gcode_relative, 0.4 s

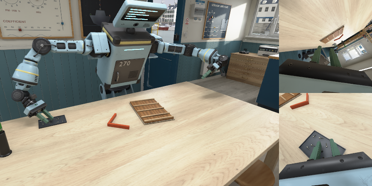R 229 -631 791, 59 52 -62, 66 -75 0, 30. L 466 456 960, -17 -81 -56, 58 -54 60, 28. Base. Camera 1239 -709 1321, -76 54 -37, 57 82 3

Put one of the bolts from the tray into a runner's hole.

T1 G91 G1 X-0.1 Y-0.1 Z-2.9 A0.0 B0.0 C0.5 S12.5
